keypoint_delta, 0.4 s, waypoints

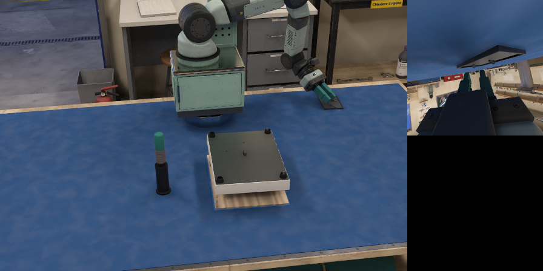R 470 987 1886, 60 50 -63, 72 0 69, 23. Camera 1024, -1 52 85, 100 3 0

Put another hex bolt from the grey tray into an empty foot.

R505517493508499507496499497
